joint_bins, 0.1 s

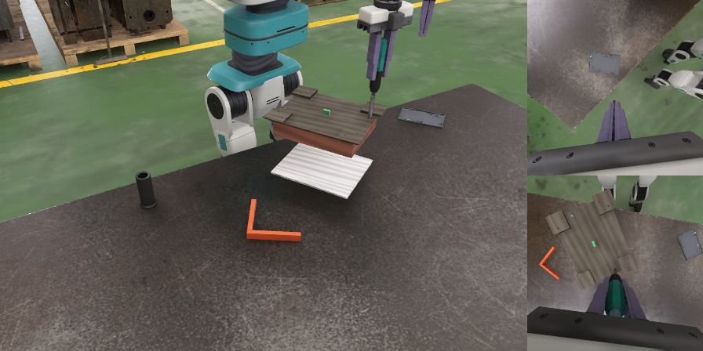R joints 103 12 -92 54 -80 97 -127, 585 -103 318, 0 0 -100, 19 98 0, 27. L joints 69 73 -55 110 -91 106 -15, 400 390 262, -1 1 -100, -76 -65 0, 2. Torso joints 404. Base. Camera 1230 -1032 802, -61 52 -59, 65 76 0

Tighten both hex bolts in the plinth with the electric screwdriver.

131 128 124 128 132 127 149 34 129 128 128 128 129 129 128 0 126 128 128 128
